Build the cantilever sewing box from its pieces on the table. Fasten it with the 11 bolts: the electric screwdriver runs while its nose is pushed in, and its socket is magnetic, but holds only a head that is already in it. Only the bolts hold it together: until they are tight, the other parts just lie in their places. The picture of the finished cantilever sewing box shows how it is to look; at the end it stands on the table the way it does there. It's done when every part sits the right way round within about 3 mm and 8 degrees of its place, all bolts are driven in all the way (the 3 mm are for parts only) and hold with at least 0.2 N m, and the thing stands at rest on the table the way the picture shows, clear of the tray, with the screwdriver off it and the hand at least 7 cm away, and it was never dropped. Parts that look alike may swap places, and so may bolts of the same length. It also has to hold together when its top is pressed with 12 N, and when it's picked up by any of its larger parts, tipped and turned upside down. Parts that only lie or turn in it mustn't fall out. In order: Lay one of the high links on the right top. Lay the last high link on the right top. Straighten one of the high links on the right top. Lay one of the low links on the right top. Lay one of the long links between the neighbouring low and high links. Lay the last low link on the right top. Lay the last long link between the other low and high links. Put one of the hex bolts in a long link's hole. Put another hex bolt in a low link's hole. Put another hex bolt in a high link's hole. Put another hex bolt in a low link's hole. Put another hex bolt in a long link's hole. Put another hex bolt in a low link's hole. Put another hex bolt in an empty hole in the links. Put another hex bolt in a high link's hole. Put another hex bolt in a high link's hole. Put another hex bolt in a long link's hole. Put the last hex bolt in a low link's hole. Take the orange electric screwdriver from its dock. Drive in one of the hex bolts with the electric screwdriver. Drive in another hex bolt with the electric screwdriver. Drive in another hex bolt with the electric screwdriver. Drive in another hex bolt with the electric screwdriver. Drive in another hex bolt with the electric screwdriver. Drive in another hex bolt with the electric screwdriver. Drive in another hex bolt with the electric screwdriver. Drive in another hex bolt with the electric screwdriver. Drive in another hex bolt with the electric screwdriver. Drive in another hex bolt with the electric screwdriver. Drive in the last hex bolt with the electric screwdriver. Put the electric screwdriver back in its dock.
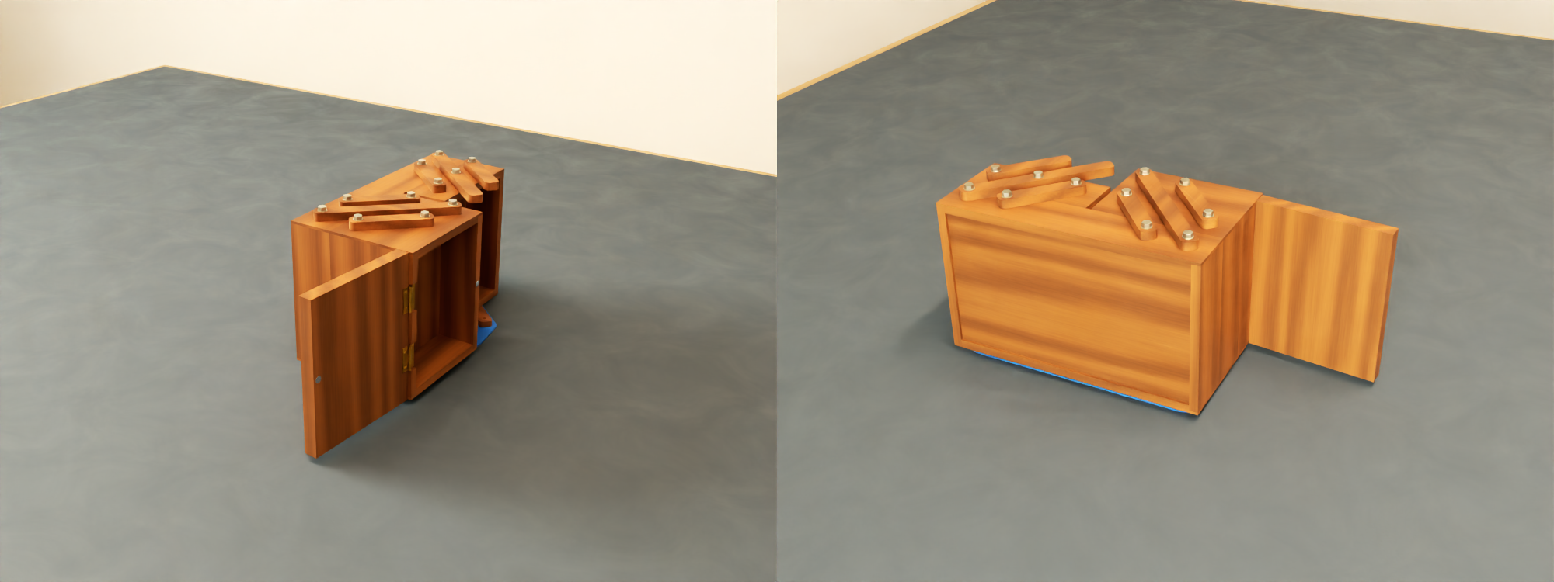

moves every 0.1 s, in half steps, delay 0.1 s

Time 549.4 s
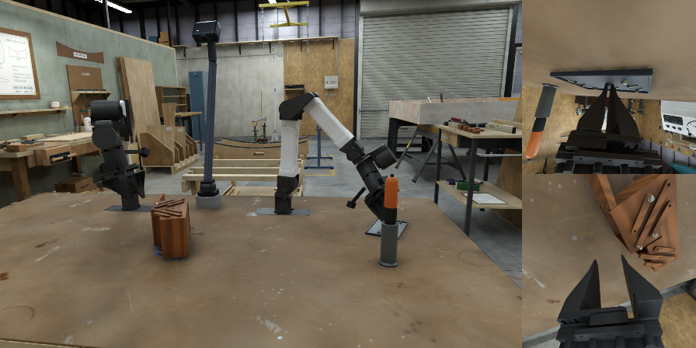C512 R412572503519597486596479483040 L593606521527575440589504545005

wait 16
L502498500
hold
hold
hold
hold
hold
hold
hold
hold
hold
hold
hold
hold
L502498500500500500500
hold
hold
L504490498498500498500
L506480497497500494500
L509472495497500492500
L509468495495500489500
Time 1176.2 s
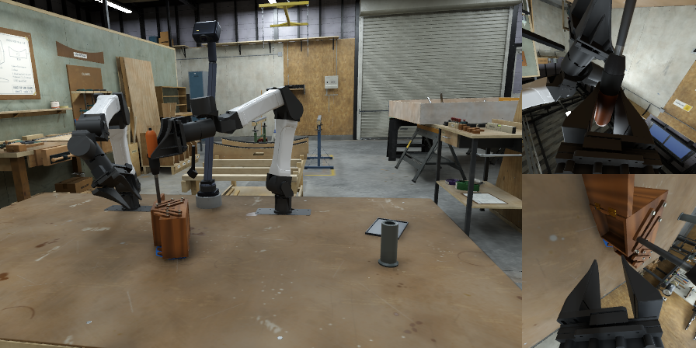C512 R409576505555578471583446512040 L422546501419519445556503417029

hold
hold
hold
hold
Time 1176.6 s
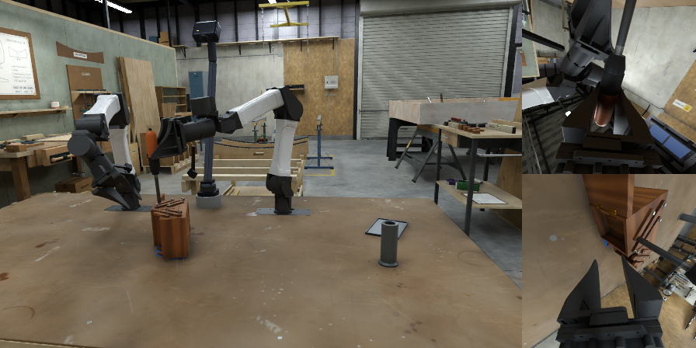C512 R409576505555578471583446512040 L422546501419519445557503418029

hold
hold
hold
hold
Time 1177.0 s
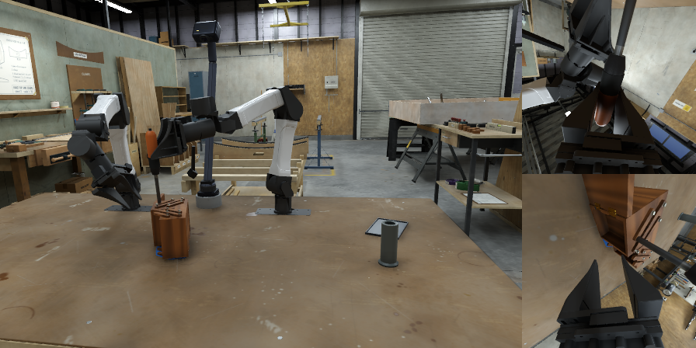C512 R409576505555578471583446512040 L422547501419519445557503418029

hold
L545684536543502446500
L532634525532502461500
L513568509516502481500
